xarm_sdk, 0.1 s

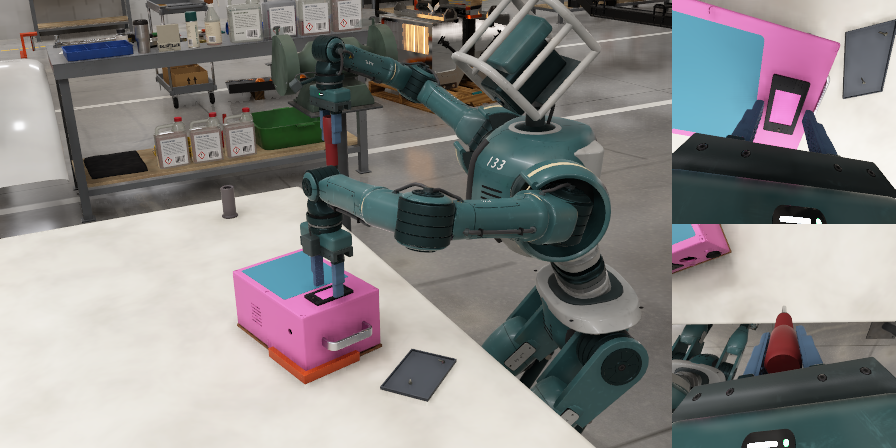R 418 -341 326, 2 2 -100, 50 -87 -1, 34. L 461 110 156, 0 0 -100, -53 85 0, 55. Base. Camera 506 1468 833, -5 -93 -38, -100 7 -5
right.set_servo_cartesian([417.6, -341.3, 326.5, -179.6, -1.6, 29.8])
right.set_gripper_position(263)
left.set_servo_cartesian([460.7, 110.3, 156.2, -180.0, 0.3, -148.0])
left.set_gripper_position(424)
base.move(0.0, 0.0, 0.0)

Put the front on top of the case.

right.set_servo_cartesian([417.4, -341.1, 327.7, -179.8, -1.5, 29.7])
right.set_gripper_position(2)
left.set_servo_cartesian([459.6, 110.3, 175.2, -180.0, 0.3, -148.0])
